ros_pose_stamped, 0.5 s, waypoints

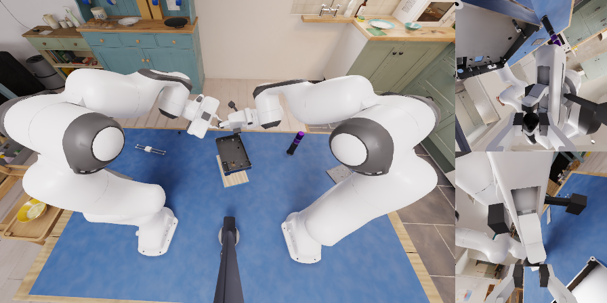R 443 49 321, -20 97 -15, 49 -4 -87, 19. L 455 72 322, -24 -91 -35, 79 -39 47, 19. Camera -89 3 901, 55 2 -83, 4 -100 0
right_pose: {position: {x: 0.4433, y: 0.0488, z: 0.3214}, orientation: {x: -0.714, y: -0.260, z: -0.093, w: 0.643}}
right_gripper: {position: 0.0193}
left_pose: {position: {x: 0.4549, y: 0.0717, z: 0.3221}, orientation: {x: 0.758, y: 0.316, z: -0.347, w: 0.453}}
left_gripper: {position: 0.0187}

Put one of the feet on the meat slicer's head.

right_pose: {position: {x: 0.4435, y: 0.0483, z: 0.3211}, orientation: {x: -0.716, y: -0.262, z: -0.091, w: 0.640}}
right_gripper: {position: 0.0139}
left_pose: {position: {x: 0.4547, y: 0.0716, z: 0.3221}, orientation: {x: 0.758, y: 0.315, z: -0.347, w: 0.453}}
left_gripper: {position: 0.0347}
